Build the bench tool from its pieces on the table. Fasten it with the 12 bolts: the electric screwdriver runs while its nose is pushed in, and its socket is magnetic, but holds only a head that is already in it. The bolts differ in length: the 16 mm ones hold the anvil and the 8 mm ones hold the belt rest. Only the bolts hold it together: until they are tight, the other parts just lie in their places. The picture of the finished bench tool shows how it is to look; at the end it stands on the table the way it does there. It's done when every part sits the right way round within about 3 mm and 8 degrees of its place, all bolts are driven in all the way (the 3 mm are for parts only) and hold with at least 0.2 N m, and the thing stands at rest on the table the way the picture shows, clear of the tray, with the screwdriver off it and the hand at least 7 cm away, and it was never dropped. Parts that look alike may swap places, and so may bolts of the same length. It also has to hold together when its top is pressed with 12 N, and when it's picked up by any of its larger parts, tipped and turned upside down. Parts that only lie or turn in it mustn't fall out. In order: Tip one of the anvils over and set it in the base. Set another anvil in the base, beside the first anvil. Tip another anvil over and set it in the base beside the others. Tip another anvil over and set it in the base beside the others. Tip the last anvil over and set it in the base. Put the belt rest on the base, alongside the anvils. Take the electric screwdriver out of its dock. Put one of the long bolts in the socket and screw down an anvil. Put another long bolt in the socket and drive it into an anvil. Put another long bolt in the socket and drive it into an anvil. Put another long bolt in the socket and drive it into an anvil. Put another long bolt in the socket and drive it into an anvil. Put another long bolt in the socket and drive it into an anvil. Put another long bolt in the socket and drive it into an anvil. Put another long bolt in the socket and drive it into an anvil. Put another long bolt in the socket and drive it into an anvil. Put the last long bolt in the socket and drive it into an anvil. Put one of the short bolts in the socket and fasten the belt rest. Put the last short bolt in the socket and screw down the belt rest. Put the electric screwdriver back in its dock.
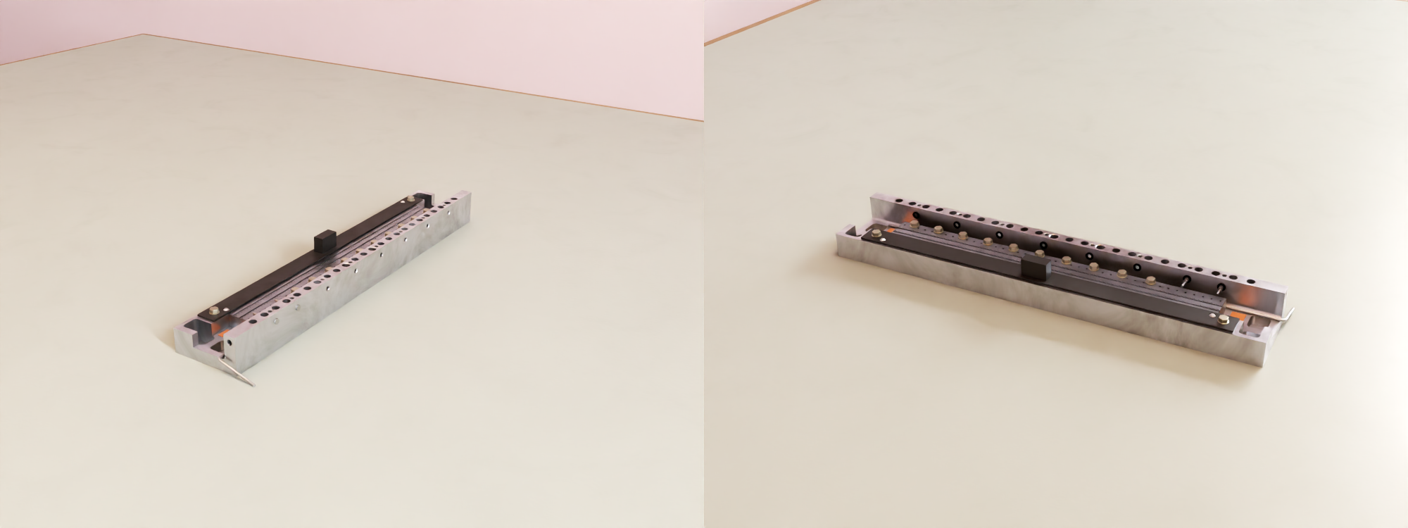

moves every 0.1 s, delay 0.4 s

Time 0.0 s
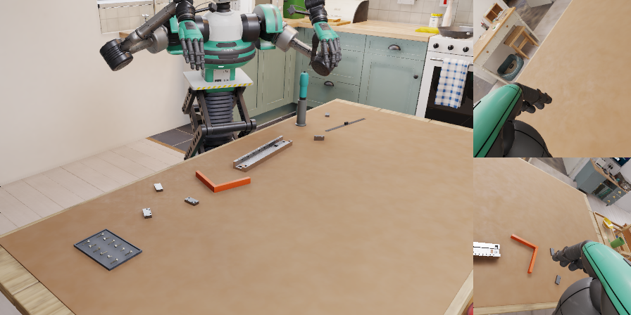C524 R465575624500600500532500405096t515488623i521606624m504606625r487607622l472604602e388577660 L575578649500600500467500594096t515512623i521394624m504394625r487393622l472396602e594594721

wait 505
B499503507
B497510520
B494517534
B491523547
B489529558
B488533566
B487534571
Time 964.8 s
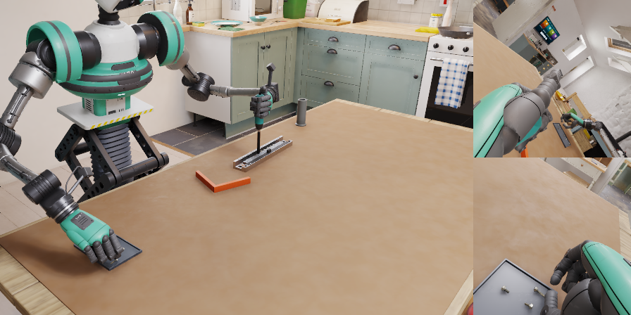C524 R425654459521597512583488446001t517536607i518559608m506543574r490541566l479539560e337609526 L507604606416497446446502584000t565405579i522452582m505455583r489461579l471449578e463616697

hold
hold
Le480534453
hold
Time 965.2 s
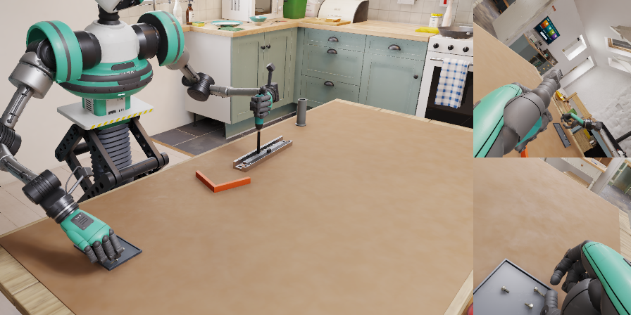C524 R425654459521597512583488446001t517536607i518559608m506543574r490541566l479539560e337609526 L506604606416497446446502584000t565405579i522453582m505456582r489462579l471449578e463616697

hold
hold
hold
hold
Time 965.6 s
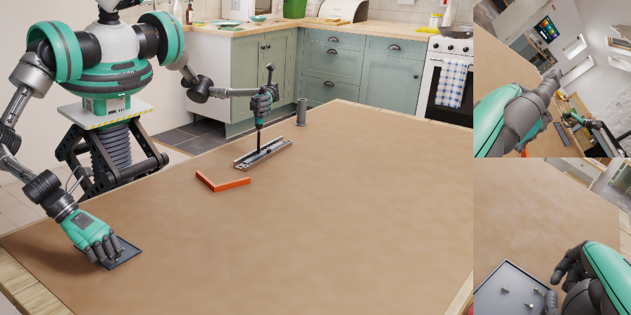C524 R425654459521597512583488446001t517536607i518559608m506543574r490541566l479539560e337609526 L506604606416497446446502584000t565405579i522454582m505456582r489462579l471449578e458625685

L501504500
hold
hold
hold
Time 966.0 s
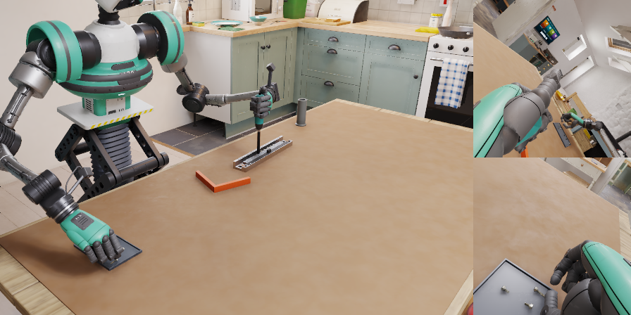C524 R425654459521597512583488446001t517536607i518559608m506543574r490541566l479539560e337609526 L506604606416497446446502584000t565405579i522454582m505456582r489462579l471449578e458625685

hold
hold
hold
hold
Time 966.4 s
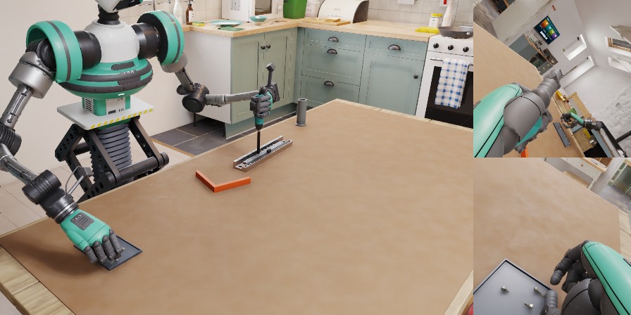C524 R425654459521597512583488446001t517536607i518559608m506543574r490541566l479539560e337609526 L506604606416497446446502584000t565405579i522454582m505456582r489462579l471449578e459625685

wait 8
R501501501
R502503501
R502505502
R502505503
R503505503500501500500
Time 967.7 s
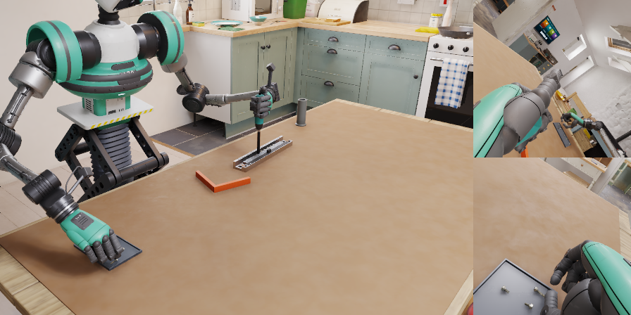C524 R425654459521597512583488446001t517536607i518559608m506543574r490541566l479539560e337609526 L506604606416497446446502584000t565405579i522454582m505456582r489462579l471449578e459625685

R503504502
R502504502
R501505501
R501505500
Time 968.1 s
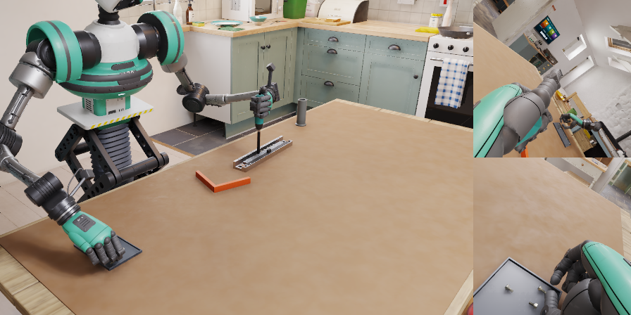C524 R426657460522597512583488445001t517536607i518559608m506543574r490541566l479539560e337610526 L506604606416497446446502584000t565405579i522454582m505456582r489462579l471449578e459625685

R501504500
R501503500
R500503500
R500503500
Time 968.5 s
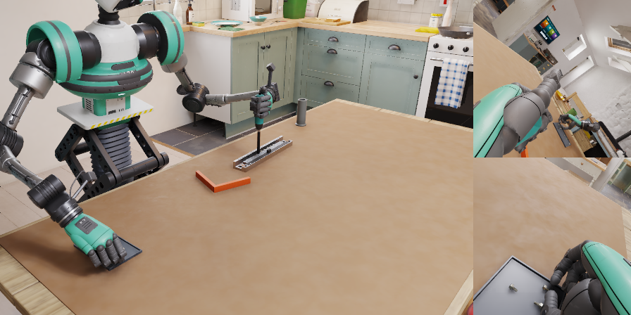C524 R427658460522597512583488445001t517536607i518559608m506543574r490541566l479539560e338611527 L506604606416497446446502584000t565405579i522454582m505456582r489462579l471449578e459625685

R500504500
R501500500i500499500 L501500500500500500500
hold
R500500500
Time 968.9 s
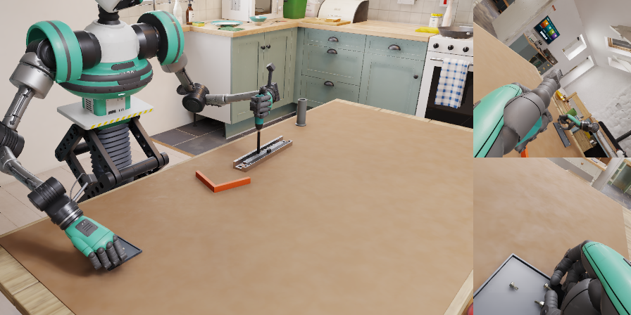C524 R427659460522597511583488445001t517536607i518559608m506543574r490541566l479539560e338611527 L506604606416497446446502584000t565405579i522454582m505456582r489462579l471449578e459625685

hold
hold
hold
hold
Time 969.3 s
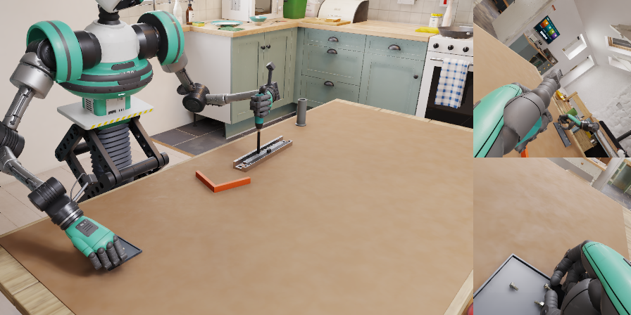C524 R427659460522597512583488445000t517536607i518558608m506543574r490541566l479539560e338611527 L506603606416498446446502584000t565405579i522453582m505455582r489461579l471449578e459624685

hold
hold
hold
hold
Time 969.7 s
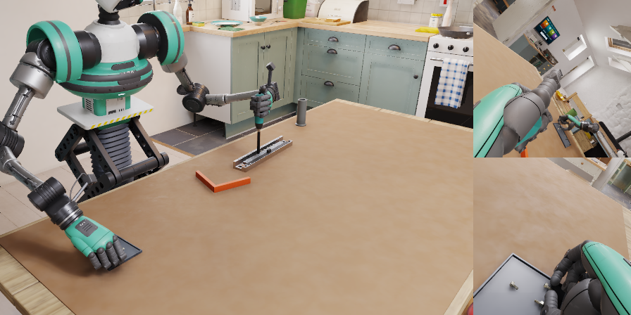C524 R427659460522597512583488445000t517536607i518558608m506543574r490541566l479539560e338611527 L506603606416498446446502584000t565405579i522454582m505456582r489462579l471449578e459624685

Ri500501500
R500501500
Ri500499500
Rt500504500i500495500
hold
Ri501495500
R500498500t500503500i501496500
R501501500t500503500
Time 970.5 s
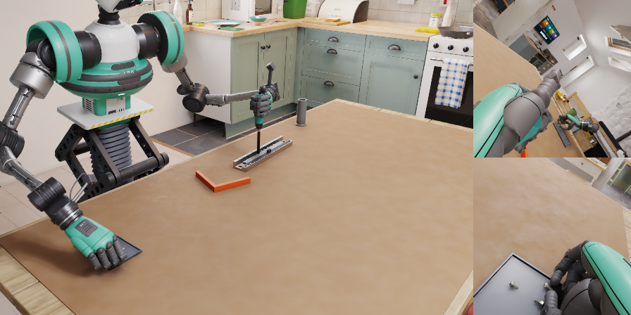C524 R426659460522597511583488445000t517537607i518557608m506544574r490541566l479539560e338611527 L506603606416498446446502584000t565405579i522454582m505456582r489462579l471449578e459624685

R501502500t500499499i500499499
R501502501t501506495i501493495m500500498r500500499l500500499
Rt502512492i502488491m500500497r500500497l500500497
Rt502516490i503485489m500500497l501500497
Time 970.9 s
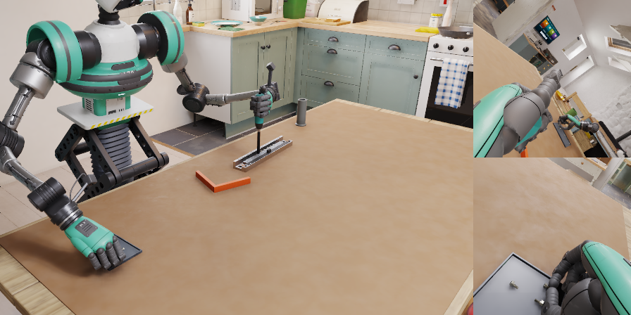C524 R426660460522597512583488445000t517540607i519553609m506544574r490541566l479539560e338611527 L506603606416498446446502584000t565405579i522454582m505456582r489462579l471449578e459624685

R500501500m500500497r500500497
Rm500500497r500500497l501501497
Rm500500497 L501502500
Rm500500497r500500497l500500498
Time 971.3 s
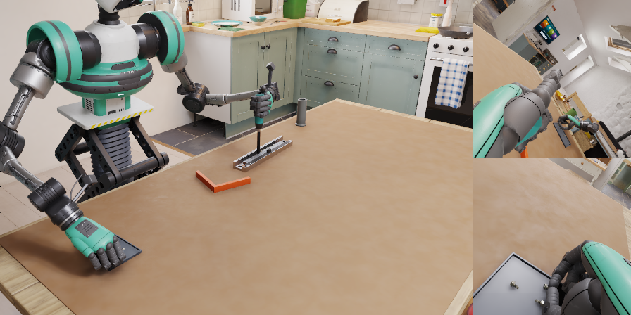C524 R427660460522597511583488445000t517540606i519552608m506544572r490541564l479539558e338611527 L506603606416498446446502584000t565405579i522454582m505456582r489462579l471449578e459624685

Rm500500497l500500498
Rm500500497r500501497
Rm500500497l500501498
Rr500501498
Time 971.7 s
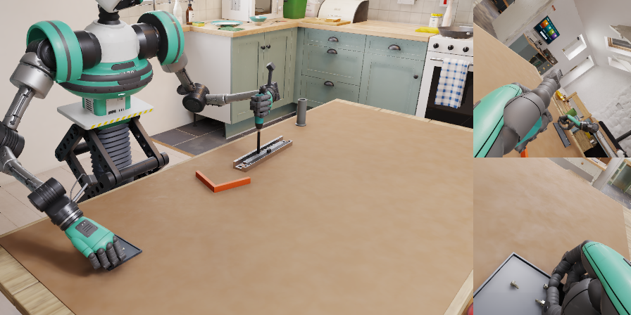C524 R426660460522597512583488445000t517540606i519553608m506544568r490540560l479540554e338611527 L506603606416498446446502584000t565405579i522454582m505456582r489462579l471449578e459624685

Rt503515490m500501498l500501499
Rr499501499l500501499
hold
Rr500501499
Rr500501499e502503502
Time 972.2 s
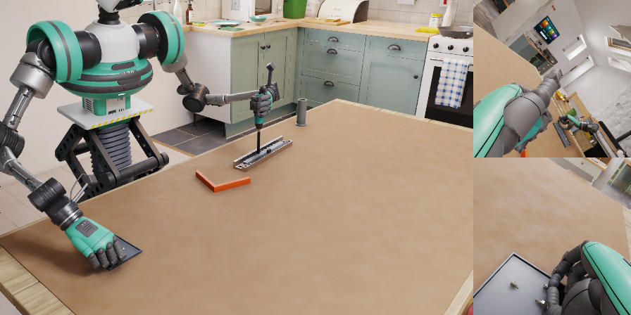C524 R426660460522597511583488445000t517540606i519552608m507545563r490542557l478541551e338611527 L506603606416498446446502584000t565405579i522454582m505456582r489462579l471449578e459624685

hold
hold
hold
hold
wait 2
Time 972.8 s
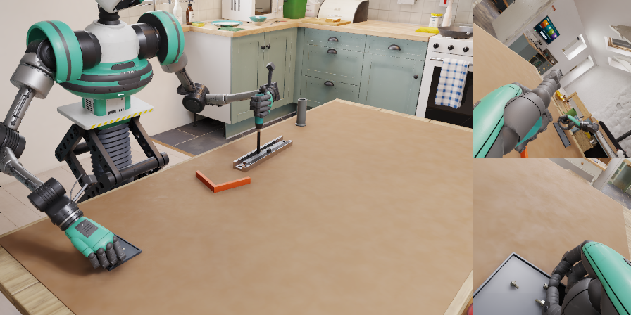C524 R426660460522597511583488445000t517540606i519552608m507545563r490543556l478541551e338612528 L506603606416498446446502584000t565405579i522454582m505456582r489462579l471449578e459624685

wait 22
Rt502515491
hold
hold
hold
hold
hold
L501500500
R501498500i503484489 L501485500
R501495500 L500469500
R500491500 L499468500
R499489500 L498480500
R499489500 L499491500
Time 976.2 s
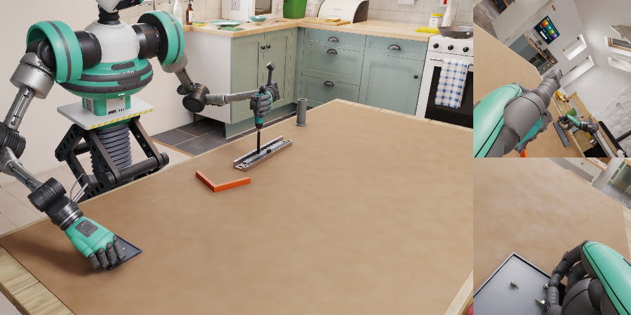C524 R427660461521597512583488445000t517540606i519552608m507545563r490543556l478541551e338612528 L506599606416497446446502584000t565404579i522454582m505456582r489462579l471449578e459624686

R500490500
R501494500
R500497499 L500499500
hold
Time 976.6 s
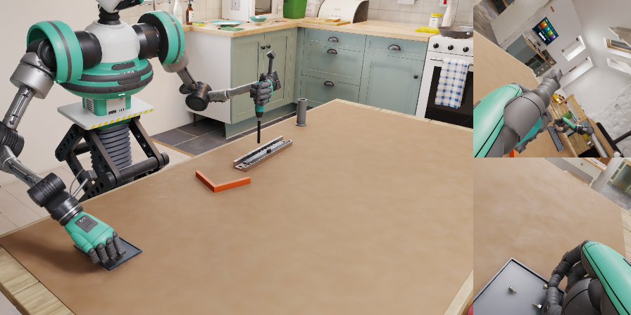C524 R427655460522597511583488445000t517540606i519552608m507545563r490543556l478541551e337611527 L506592606416497446446502584000t565404579i522454582m505456582r489462579l471449578e461623686

hold
hold
hold
hold
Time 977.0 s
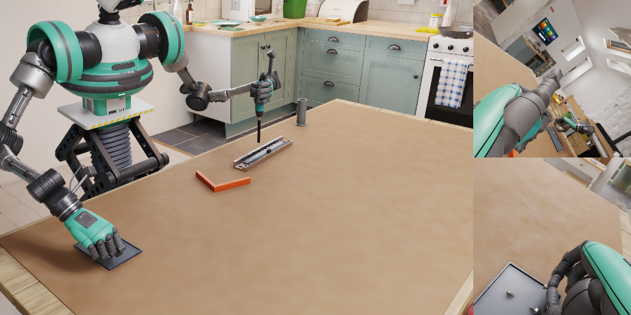C524 R427654460522597512583488445000t517540606i519552608m507545563r490543556l478541551e337610527 L506592606416497446446502584000t565404579i522454582m505456582r489462579l471449578e461623686

hold
hold
hold
hold
Rt503515490
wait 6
Ri504485488
hold
Ri504485488
hold
hold
hold
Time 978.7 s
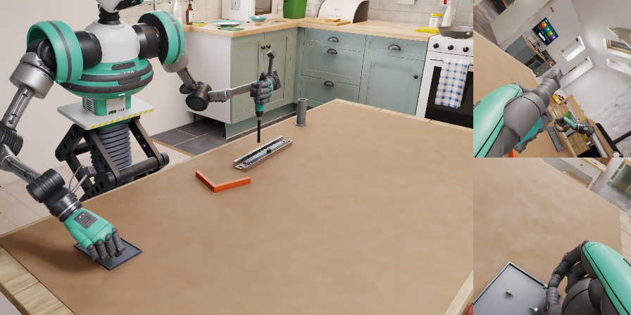C524 R427654460522597512583488445000t517540606i519552608m507545563r490543556l478541551e337610527 L506592606416497446446502584000t565404579i522454582m505456582r489462579l471449578e461623686

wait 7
R500495500 L497498496501501499500
R501485500 L492495489501502499500
R503478502502500499500 L487491479500504499500
R506480509506499497500 L482488470500505500500
R509486514509499495500 L478487465500506500500
R509491516510499494500 L476486464500507500500
R510493517510499494500 L475485463500507500500
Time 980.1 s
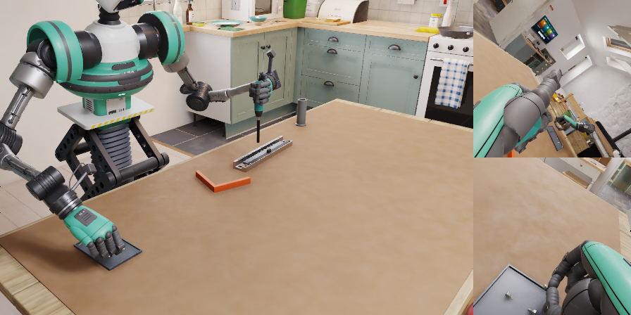C524 R427649461522597512583488445000t517540606i519552608m507545563r490543556l478541551e337609526 L503590601414497449449502586000t565404579i522454582m505456582r489462579l471449578e463623684

R510494517511499494500 L476485461500507500500
R510495517511499494500 L476485461500507499500
R510496517510498494500 L475484463500507499500
R510496518510498494500t503515491 L473483464500506500500
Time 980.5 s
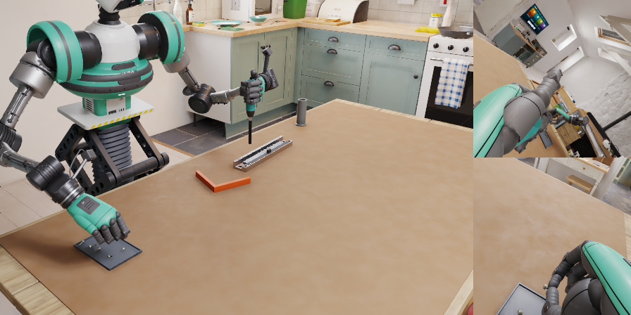C524 R431644467528593524583489445000t517540606i519552608m507545563r490543556l478541551e338610526 L494585588410497457457502590000t565404579i522454582m505456582r489462579l471449578e467623677

R510495518510499494500 L473483463500506500500
R511495518510499494500 L474483462500506500500
R510495517511499494500 L475484461500506500500
R510496518511499493500 L476484462500507499500
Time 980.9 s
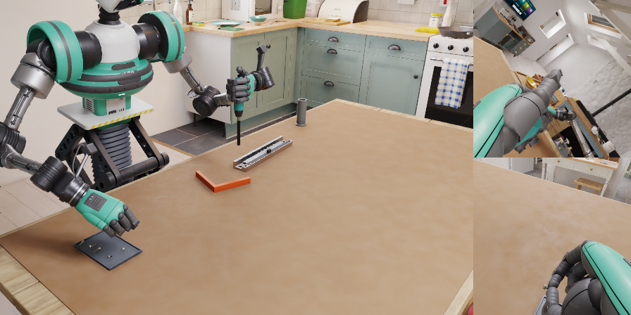C524 R437642476536584540583491445000t517540606i519552608m507545563r490543556l478541551e340612528 L482578570405496469469503595000t565404579i522454582m505456582r489462579l471449578e473623665

R510497518510499493500 L475484463500507499500
R510496518510498494500 L474484464500506500500
R510496518510498494500 L473485462500506500500e504485466
R511496518510499494500 L473486461500507499500e512478470
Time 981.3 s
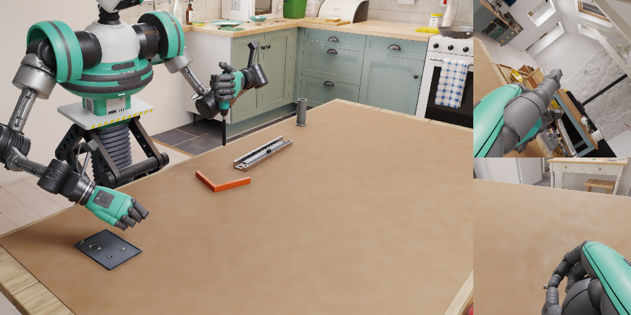C524 R441639484543573553583492444000t517540606i519552608m507545563r490543556l478541551e342615530 L471571554402496480480503598000t565404579i522454582m505456582r489462579l471449578e477620650

R511496518510499494500 L474486462500506499500e517472474
R511496518511499494500i504484487 L480492469501504500500e514476481
R510495519511499494500 L489502482500502500500e507488491
R510496519510499494500 L495509493
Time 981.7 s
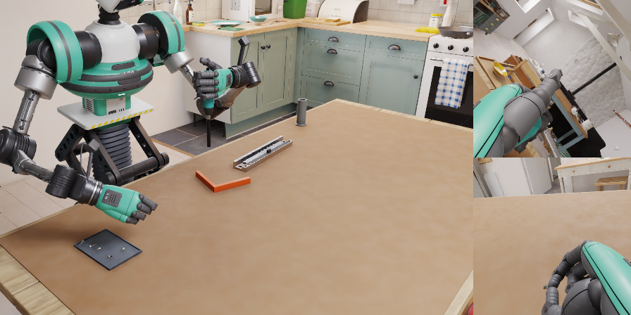C524 R446638491547562563583492445000t517540606i519552608m507545563r490543556l478541551e344619534 L461566540401495489489503599000t565404579i522454582m505456582r489462579l471449578e479613635

R511495518510498494500 Le502499502
R512494516510498494500
R512495515510499494500 L500499500
R512496516510499494500t502515491
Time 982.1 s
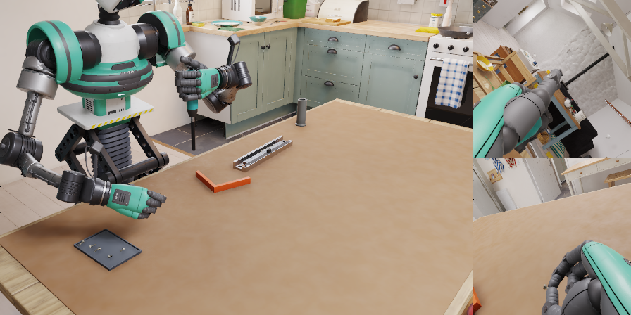C524 R450636500551546572583494445000t517540606i519552608m507545563r490543556l478541551e347622538 L454565529400495496496503600000t565404579i522454582m505456582r489462579l471449578e483607629

R512496517510499494500
R512497518510499494500
R512497519510499494500
R512497518510499494500
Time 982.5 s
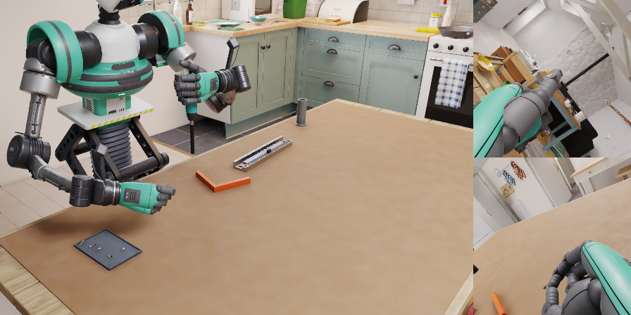C524 R456633507553530579584495446000t517540606i519552608m507545563r490543556l478541551e351625542 L454566529400495495495503600000t565404579i522454582m505456582r489462579l471449578e483607630

R512497518510499494500
R511497519510499494500
R511496519510499494500
R511496519510499494500
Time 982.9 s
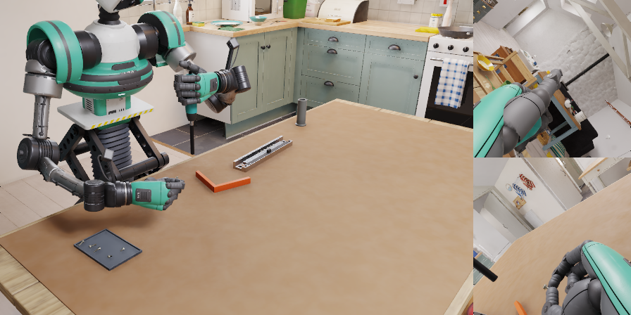C524 R462631516553511584585495447000t517540606i519552608m507545563r490543556l478541551e356628547 L454566529400495495495503600000t565404579i522454582m505456582r489462579l471449578e483607630

R510496518510499494500
R508493515508499495500e502502505
R505488511505499497500e495499497
R502487505
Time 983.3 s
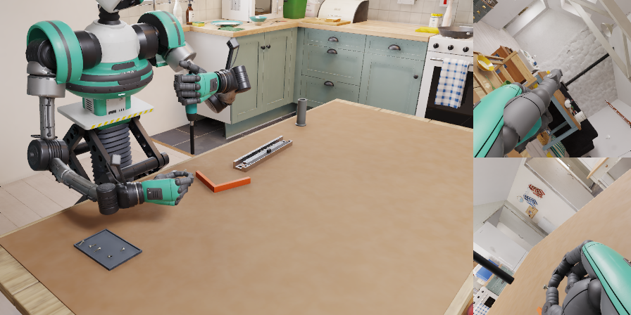C524 R467629524552493585585496447000t517540606i519552608m507545563r490543556l478541551e360631553 L454566529400495495495503600000t565404579i522454582m505456582r489462579l471449578e483607630

R501492502501500499500
hold
R500499500
hold
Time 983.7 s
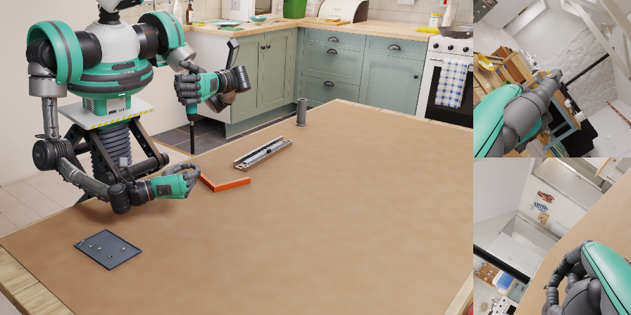C524 R469625529551484585585496448000t517540606i519552608m507545563r490543556l478541551e360631554 L454566529400495495495503600000t565404579i522454582m505456582r489462579l471449578e483606630

hold
hold
hold
hold
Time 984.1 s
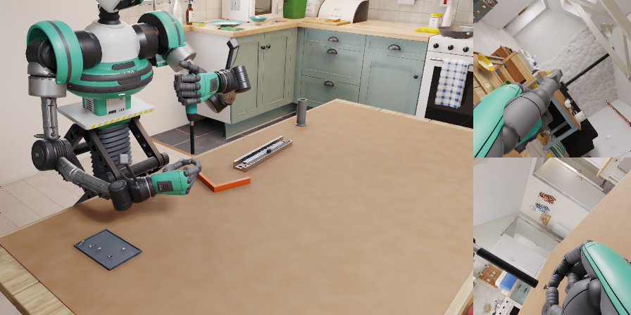C524 R469624529551483585585496448000t517540606i519552608m507545563r490543556l478541551e360631554 L454566529400495495495503600000t565404579i522454582m505456582r489462579l471449578e483606630

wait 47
Ri504484486
hold
hold
R500498501500498500500
R500497502500496500500
R501496502500496500500
R501496502500496500500
R500496502t502514492
R500496502
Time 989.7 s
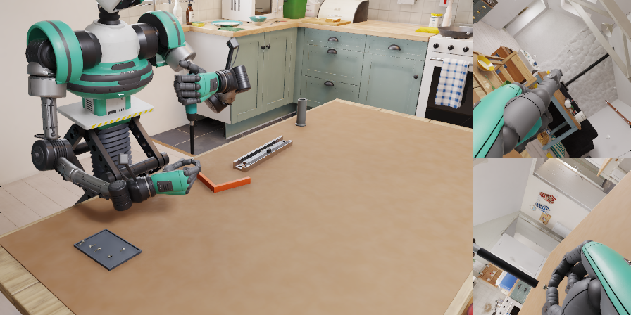C524 R469623529548483586587496451000t517540606i519552608m507545563r490543556l478541551e361631553 L454566529400495495495503600000t565404579i522454582m505456582r489462579l471449578e483606630

R499497501
R498498500
R499499498
R500499498500499500500
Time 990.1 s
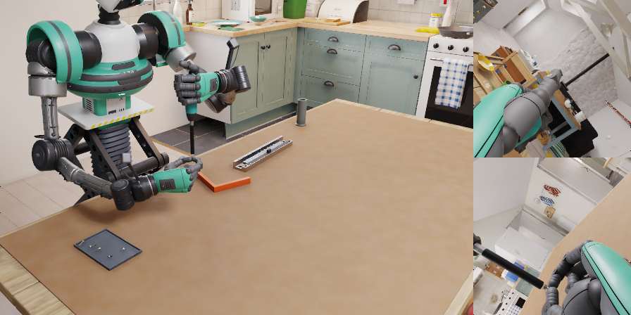C524 R470622530545483588589496454000t517540606i519552608m507545563r490543556l478541551e361630552 L454566529400495495495503600000t565404579i522454582m505456582r489462579l471449578e483606630

R501499499
R501500501
hold
R500499502
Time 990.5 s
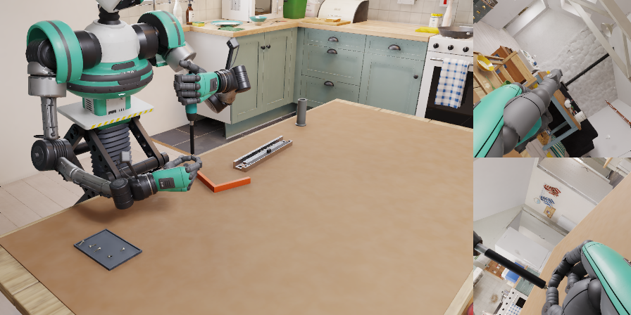C524 R469621530545483588589496454000t517540606i519552608m507545563r490543556l478541551e361630552 L454566529400495495495503600000t565404579i522454582m505456582r489462579l471449578e483606630

R499498501
R499498500
hold
R500499500
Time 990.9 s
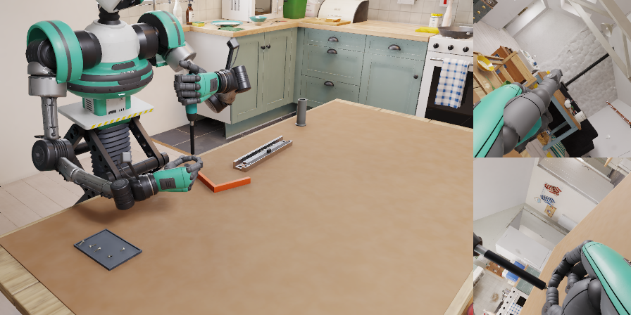C524 R470621530544483588589496454000t517540606i519552608m507545563r490543556l478541551e362630552 L454566529400495495495503600000t565404579i522454582m505456582r489462579l471449578e483606630

R500498500
hold
R499498501
hold
hold
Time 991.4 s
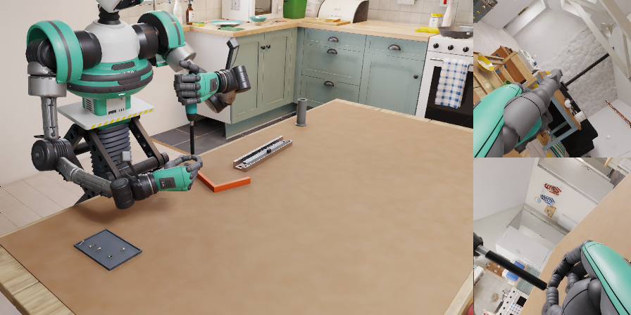C524 R470621530544483588589496454000t517540606i519552608m507545563r490543556l478541551e362630551 L454566529400495495495503600000t565404579i522454582m505456582r489462579l471449578e483606630

hold
hold
hold
hold
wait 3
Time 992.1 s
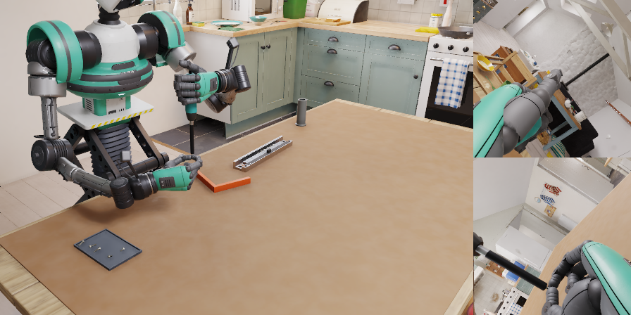C524 R469621530544483588589496454000t517540606i519552608m507545563r490543556l478541551e361630551 L454566529400496495495503600000t565404579i522454582m505456582r489462579l471449578e483606630

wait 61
Ri504484485
hold
hold
hold
hold
hold
hold
hold
hold
hold
hold
hold
hold
R500499500t501510495i503488490
Rt500503499i501496498
Rt500499500i500501500
Rt500498500
Rt500498500i499502500
Rt500497500i499503500
Rt500497500i499505500
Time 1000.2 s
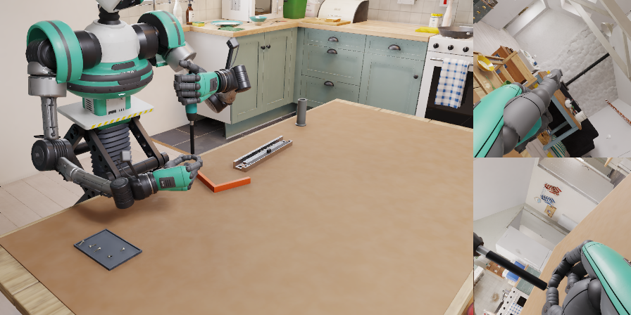C524 R469620530544483588589496454000t517539606i519553608m507545563r490543556l478541551e362630551 L454566529400495495495503600000t565404579i522454582m505456582r489462579l471449578e483606630

Rt501499500i500504500
Rt501499500i500503500m500499505r500500503l500500503
Rm500498507r500499504l500499503
Rm500498507r500498507l501498506
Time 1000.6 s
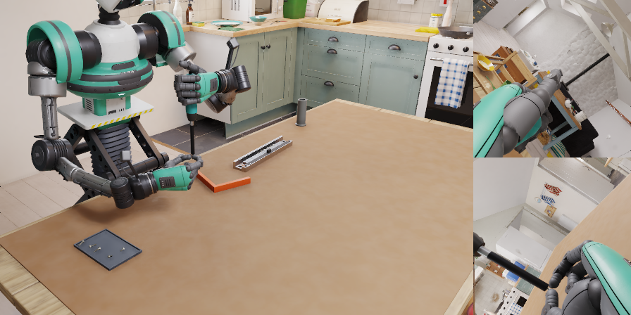C524 R469620530544483588589496454000t517536606i519556608m507545563r490543556l478541551e361630551 L454566529400495495495503600000t565404579i522454582m505456582r489462579l471449578e483606630

Rm500500506l500499504
R499500500m500501504r500501503l500500503
R497502496m500500502r500500502l500500502
R495504492m500500502l501499502
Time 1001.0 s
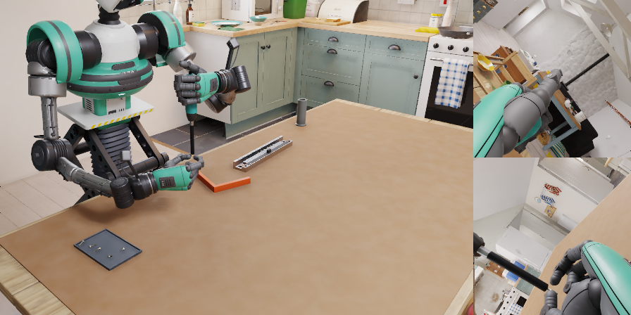C524 R469620530544483588589496454000t518535606i519559608m507542570r490541562l479540556e361630551 L454566529400495495495503600000t565404579i522454582m505456582r489462579l471449578e483606630

R493506489l500500501
R492508488499500500500r500499501l500500501 L501500503
R493505491496498499500 L507504512500499499500
R495501494492496497500 L514508522500498499500
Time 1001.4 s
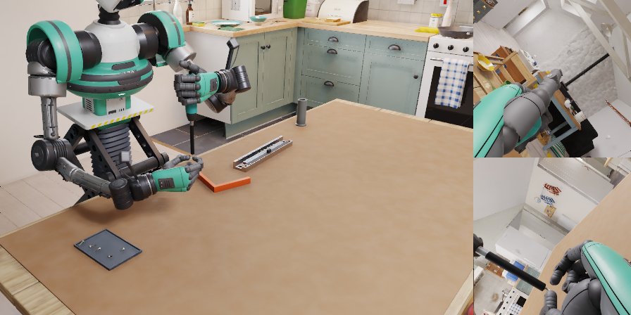C524 R468621528544483588589496454001t518535606i519559608m507543574r490541565l479539558e361630551 L454566529400495495495503600000t565404579i522454582m505456582r489462579l471449578e483606630

R494500495489493495500 L520511532500497499500
R492501494486492495500 L523512539500497499500
R492502493485492495500 L525513542500497499500
R492502493485491494500 L526513543500497499500
